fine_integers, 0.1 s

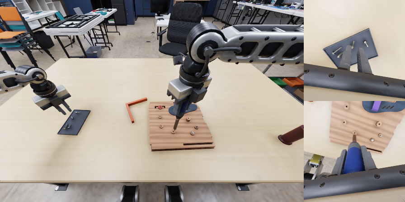R 353 -101 961, 2 1 -100, 50 -86 0, 32. L 451 425 822, 0 -1 -100, 75 -66 1, 15. Base. Head 0 47. Camera 120 0 1248, 68 0 -73, 0 -100 0
35325,-10057,96086,-30261,-8150,-284,3152,45139,42504,82232,28486,12969,-73,1484,0,0,0,-4,8188

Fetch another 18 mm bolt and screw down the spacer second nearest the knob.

35318,-10050,96158,-30265,-8151,-290,2149,45120,42729,81969,28556,12959,-90,1484,-16,0,0,-1,8188
